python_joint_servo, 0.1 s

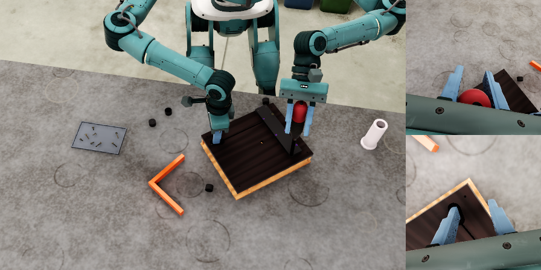R joints 90 31 -98 89 -92 83 146, 502 -136 820, 1 -4 -100, -100 -5 -1, 48. L joints 89 27 -79 94 -131 69 50, 623 48 988, 74 -19 -64, -32 -94 -9, 34. Torso joints 297. Base. Camera 1154 -239 1830, -54 6 -84, 10 100 0
right.servo_j([1.568, 0.534, -1.709, 1.550, -1.606, 1.457, 2.543])
right.gripper.move(0.048)
left.servo_j([1.547, 0.467, -1.384, 1.640, -2.293, 1.208, 0.869])
left.gripper.move(0.034)
torso.move(0.297)
base.move(0.000, 0.000, 0.000)

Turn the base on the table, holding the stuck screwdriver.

right.servo_j([1.556, 0.529, -1.712, 1.534, -1.601, 1.451, 2.529])
left.servo_j([1.550, 0.463, -1.387, 1.634, -2.291, 1.214, 0.864])
left.gripper.move(0.010)
